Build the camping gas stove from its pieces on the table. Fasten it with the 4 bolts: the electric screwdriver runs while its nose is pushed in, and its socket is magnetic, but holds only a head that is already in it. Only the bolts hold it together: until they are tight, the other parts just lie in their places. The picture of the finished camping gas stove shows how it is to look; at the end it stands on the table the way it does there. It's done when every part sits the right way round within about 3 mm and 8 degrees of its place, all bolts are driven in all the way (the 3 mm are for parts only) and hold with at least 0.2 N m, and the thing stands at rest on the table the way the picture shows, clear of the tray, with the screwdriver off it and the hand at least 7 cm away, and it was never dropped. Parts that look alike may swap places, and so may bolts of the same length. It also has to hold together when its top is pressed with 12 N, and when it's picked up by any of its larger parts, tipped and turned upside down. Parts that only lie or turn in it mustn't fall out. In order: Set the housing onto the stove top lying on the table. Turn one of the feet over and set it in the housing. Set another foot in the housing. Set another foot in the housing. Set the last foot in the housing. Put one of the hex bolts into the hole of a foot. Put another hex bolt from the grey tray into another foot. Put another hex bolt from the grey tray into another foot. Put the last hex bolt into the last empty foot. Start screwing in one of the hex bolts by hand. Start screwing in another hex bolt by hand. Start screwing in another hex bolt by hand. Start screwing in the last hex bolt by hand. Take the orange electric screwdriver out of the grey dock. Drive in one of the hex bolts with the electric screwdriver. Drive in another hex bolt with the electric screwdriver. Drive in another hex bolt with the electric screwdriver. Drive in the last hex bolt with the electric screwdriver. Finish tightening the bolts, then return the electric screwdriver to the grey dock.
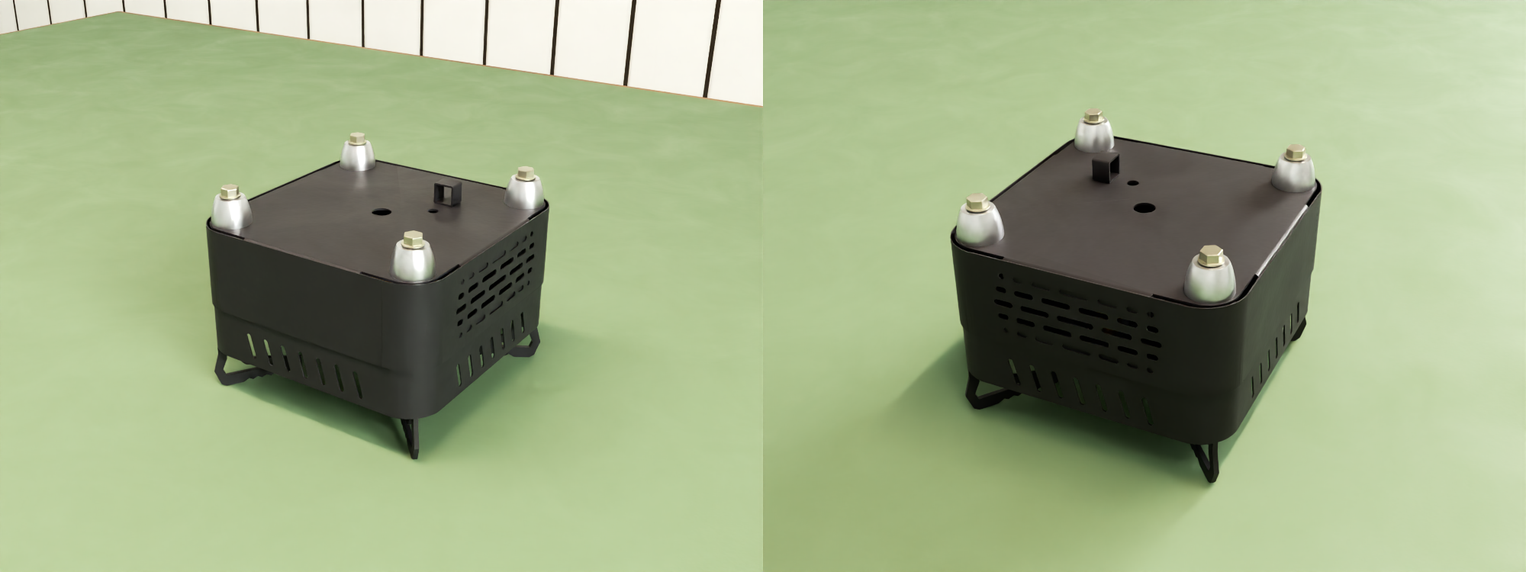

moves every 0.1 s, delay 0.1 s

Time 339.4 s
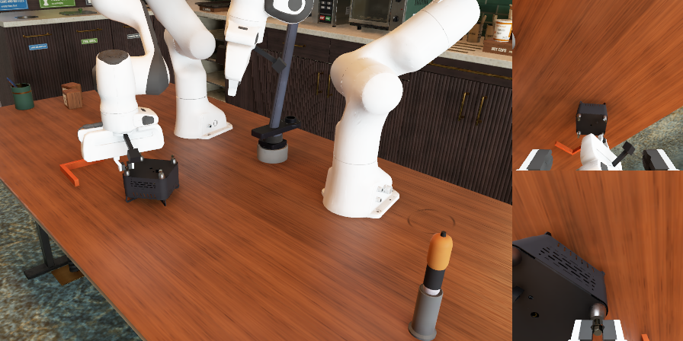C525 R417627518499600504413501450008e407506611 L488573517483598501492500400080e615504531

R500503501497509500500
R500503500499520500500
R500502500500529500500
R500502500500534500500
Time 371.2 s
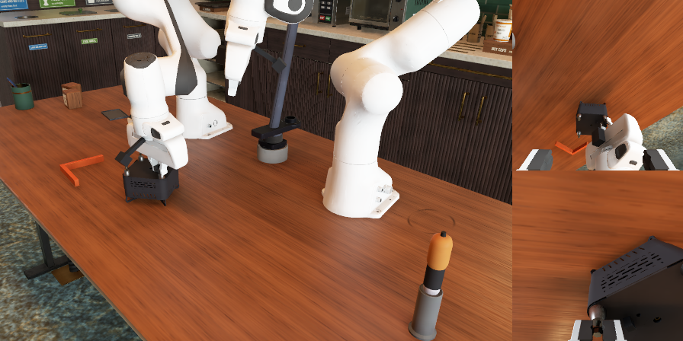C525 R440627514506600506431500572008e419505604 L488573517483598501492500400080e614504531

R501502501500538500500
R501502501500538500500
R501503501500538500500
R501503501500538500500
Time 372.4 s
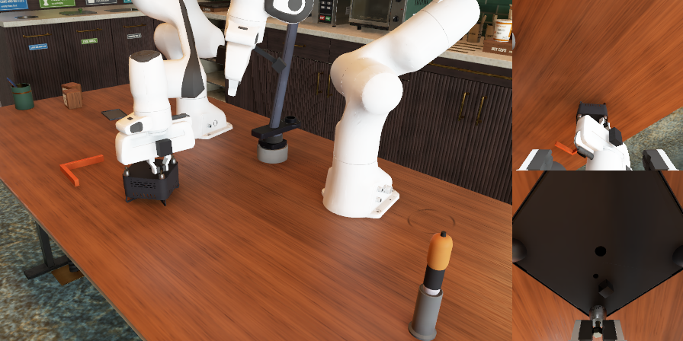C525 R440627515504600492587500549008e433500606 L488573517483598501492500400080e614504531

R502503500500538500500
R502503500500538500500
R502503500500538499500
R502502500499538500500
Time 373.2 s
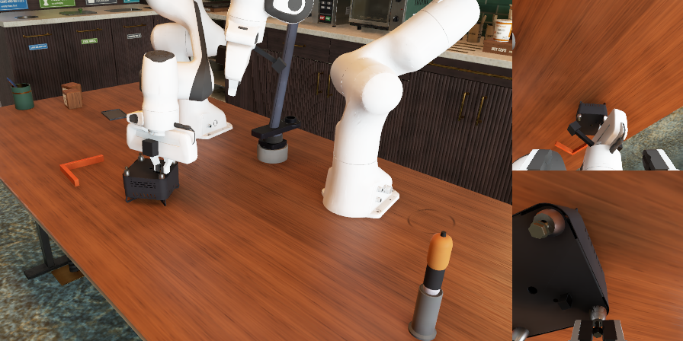C525 R441627515494600493579500439008e443500606 L488573517483598501492500400080e614504531

R500503499500538500500
R500503499500539500500
R500503499500539500500
R500503499500538500500
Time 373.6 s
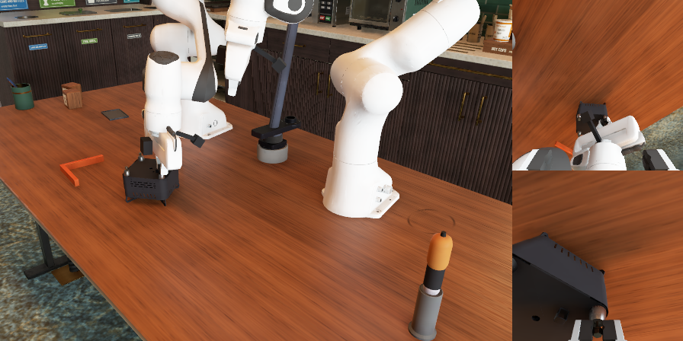C525 R441627515492600497539500408008e446500605 L488573517483598501492500400080e614504531

R499503499500537500500
R499504500500534500500
R499504500500529500508
R500503500500518500500
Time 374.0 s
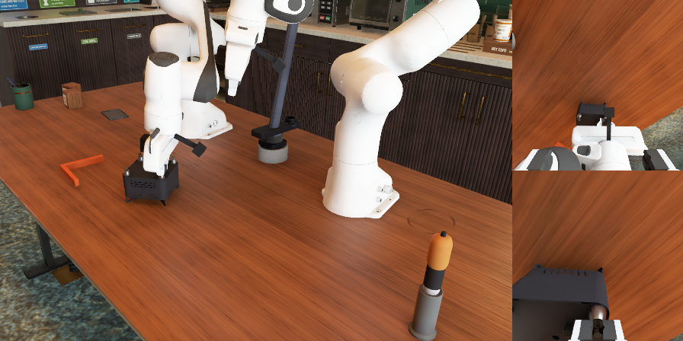C525 R441627514491600502479500402008e449502604 L488573517483598501492500400080e614504531

R500503500
R500499500
R500497500500497500500
R500496500500488499500
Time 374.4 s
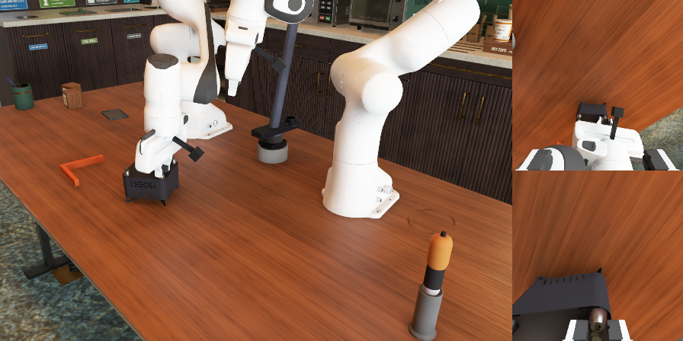C525 R441627514491600503469500405016e449502603 L488573517483598501492500400080e615504531

R500498500500478498500
R500499500500469498500
R500500501500464498500
R500500501500463497500
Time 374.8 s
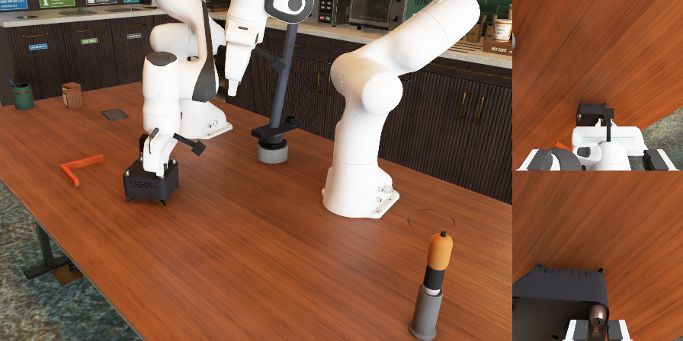C525 R441627514493600500506501400016e446501604 L488573517483598501492500400080e615504531

R499500501501463497500
R499500501501463498500
R499500500501463498500
R500500500502463498500
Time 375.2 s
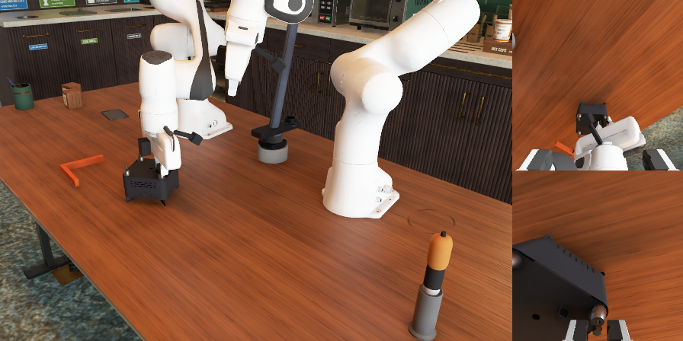C525 R441627515497600499559501419016e442500605 L488573517483598501492500400080e615504531

R500500500502464499500
R499500501501464499500
R499500501500463500500
R499500500500463500500
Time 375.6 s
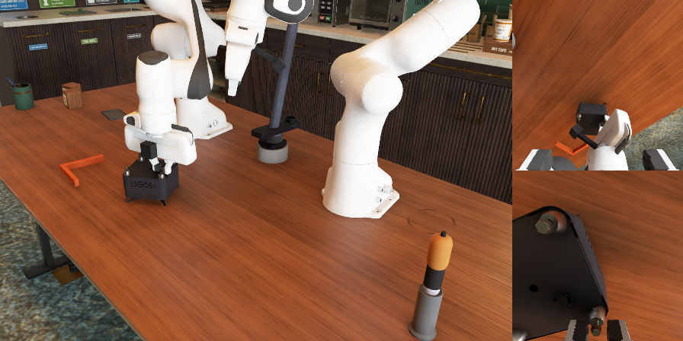C525 R441627515500600500590501457016e439501605 L488573517483598501492500400080e615504531

R500500500500463500500
R498500500500464500500
R499500500500468500500
R499500500500474500500
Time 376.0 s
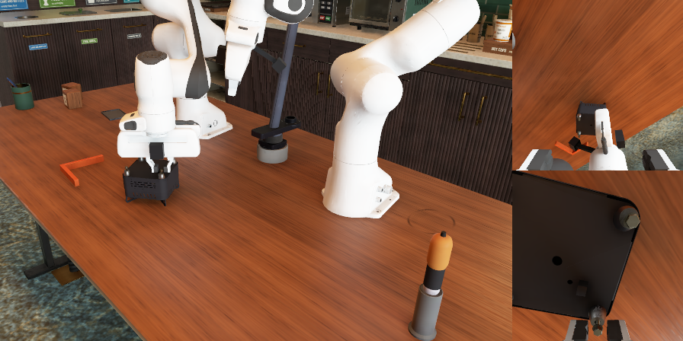C525 R441627515500600500598500519016e436501605 L488573517483598501492500400080e615504531

R500500500500485500500
R500500500500495500500
hold
R500500500
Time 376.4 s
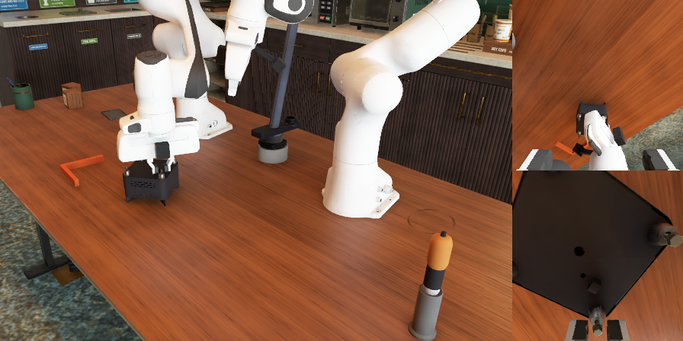C525 R440627515500600500592500538016e435501605 L488573517483598501492500400080e615504531

Re491501500
hold
hold
hold
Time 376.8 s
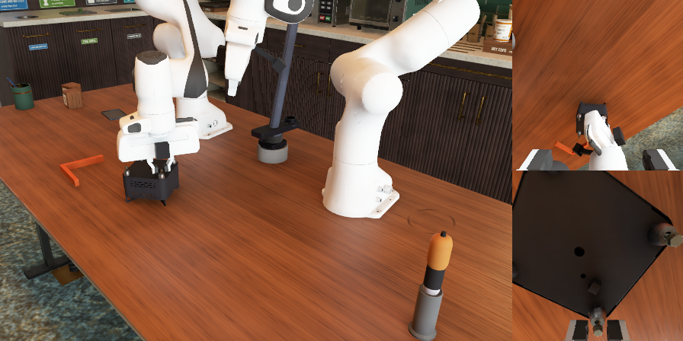C525 R440627515499600500593501538016e433501605 L488573517483598501492500400080e615504531

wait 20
R500500500500500500497
hold
hold
R500500500500500500497
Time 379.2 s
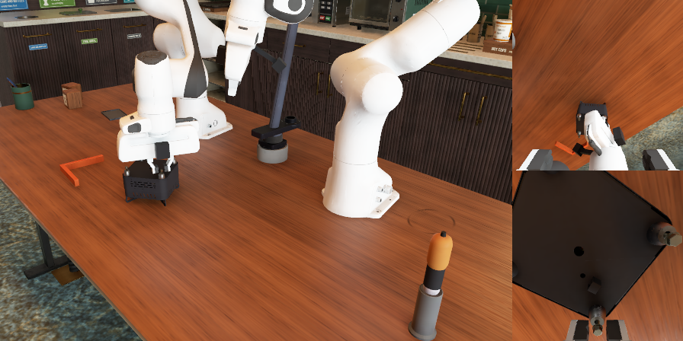C525 R441627515500600500593500538013e433501605 L488573517483598501492500400080e615504531

R500500500500500500497
R500500500500500500497
hold
R500500500500500500497
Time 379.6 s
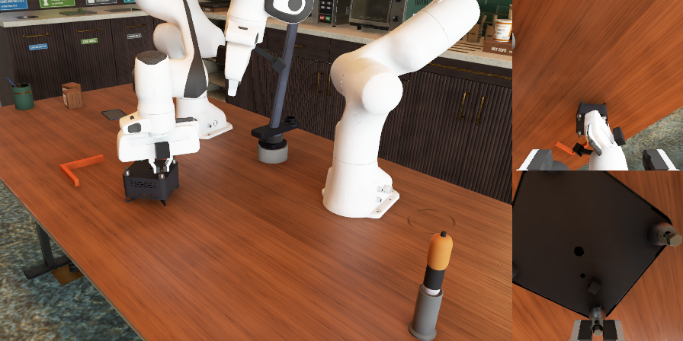C525 R441627515500600500593500538009e433501605 L488573517483598501492500400080e615504531

R500502500
R500503500
R500504500
hold
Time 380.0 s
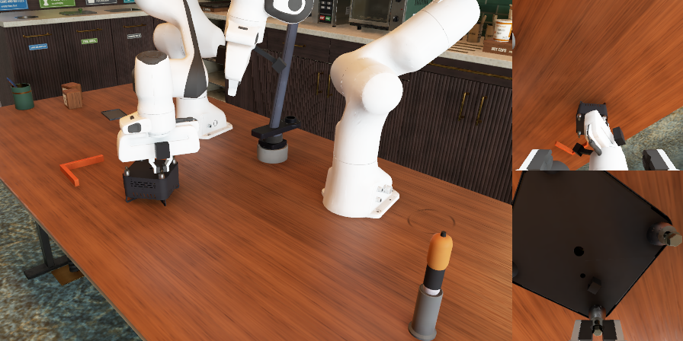C525 R440627515500600500593500538008e433501605 L488573517483598501492500400080e615504531

hold
R500503500500509500500
R500503501500520500500
R501503501500529500500
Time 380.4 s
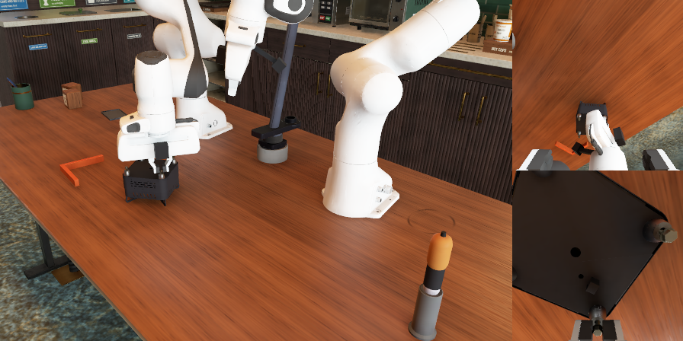C525 R440627515499600500596501529008e433501605 L488573517483598501492500400080e615504531

R501503501500535499500
R501503500500538499500
R501503500500538500500
R501503500500538500500
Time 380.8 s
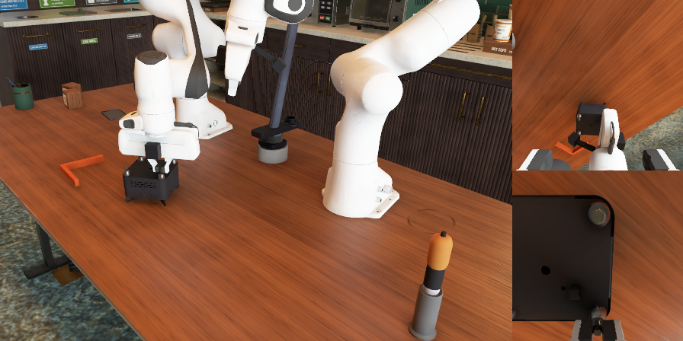C525 R441627515500600500595500470008e436501605 L488573517483598501492500400080e614504531

R501503500500538500500
R501503500500537500500
R501504500500537499500
R501503500500538499500
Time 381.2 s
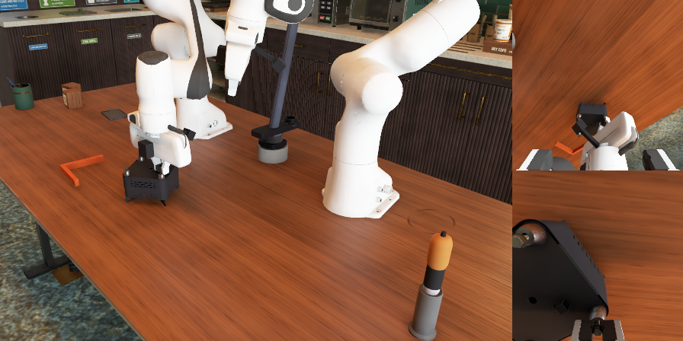C525 R441627515500600500564500423008e439501605 L488573517483598501492500400080e614504531

R501503500501538500500
R501503500501537500500
R501503500500537500500
R501503499500538500500
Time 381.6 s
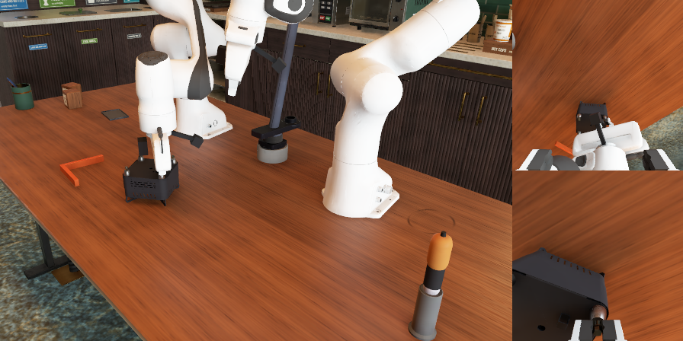C525 R441627514499600500512501401008e442501604 L488573517483598501492500400080e614504531

R501504499500537499500
R501504499500533499500
R501503500500525500508
R501503500500513500500
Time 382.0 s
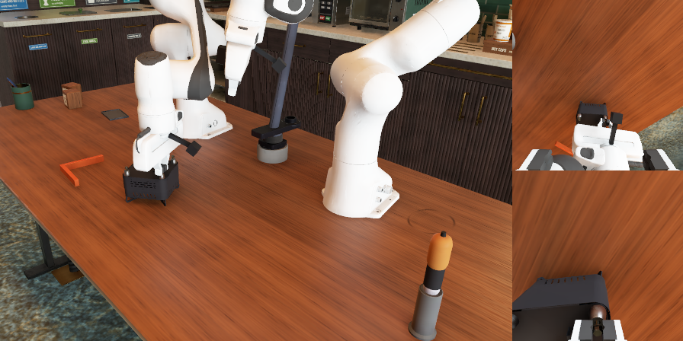C525 R441627514500600501464500407008e444501604 L488573517483598501492500400080e614504531

R501503500500504500500
hold
R500498500500496500500
R500497500500486500500
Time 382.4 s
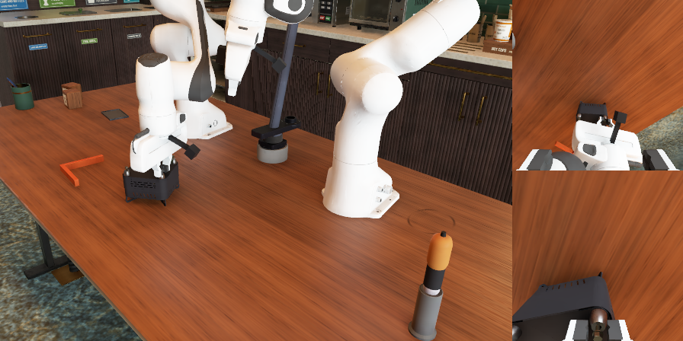C525 R441627514500600501463501407016e445501604 L488573517483598501492500400080e615504531

R500498500500476500500
R500500501500468500500
R499500501500464500500
R500500501500463500500
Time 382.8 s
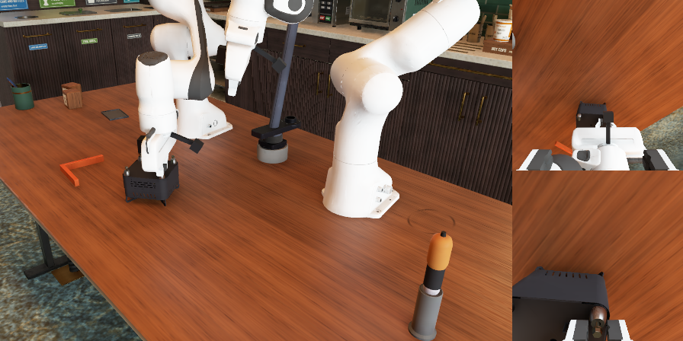C525 R441627514500600501507501400016e442501604 L488573517483598501492500400080e615504531

R500500501500463500500
R499500501500463500500
R499500500500463500500
R500500500500463500500
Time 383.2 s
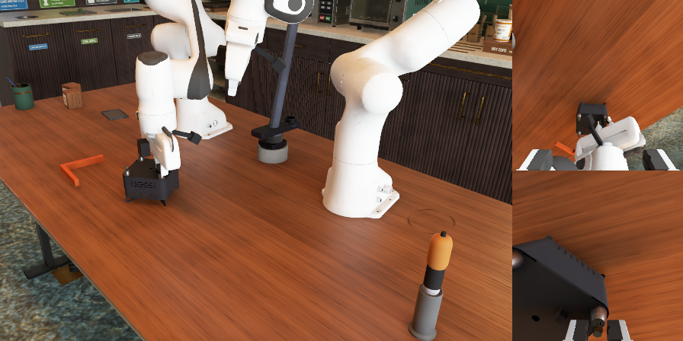C525 R441627515500600500554501416016e440501604 L488573517483598501492500400080e615504531

R500500501500463500500
R499500501500463500500
R499500500500464500500
R499500500500464500500
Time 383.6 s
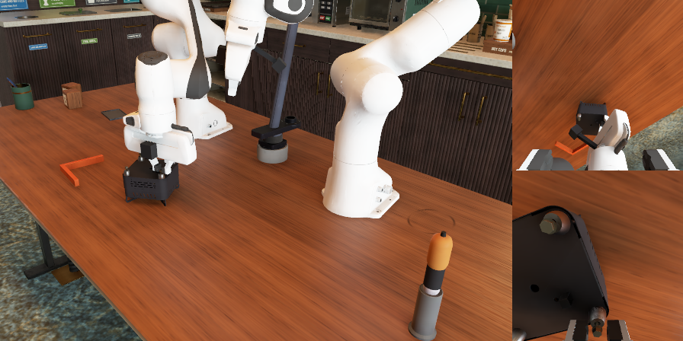C525 R441627515500600500591500459016e437501605 L488573517483598501492500400080e615504531

R499500500500463500500
R499500500500464500500
R499500500500469500500
R499500500500476500500
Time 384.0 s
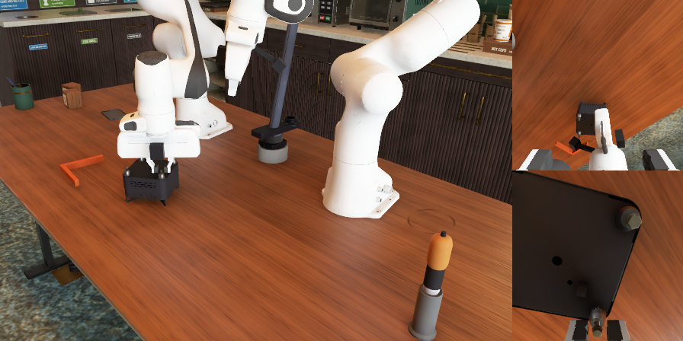C525 R441627515500600500598500518016e434501605 L488573517483598501492500400080e615504531

R500500500500487500500
hold
hold
hold
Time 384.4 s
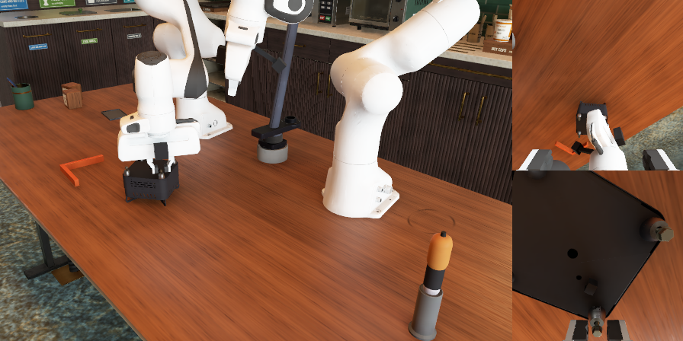C525 R441627515500600500595500530016e433501605 L488573517483598501492500400080e615504531

hold
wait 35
R500499500500497500504
R500496500500486500500
R500492501500474500500
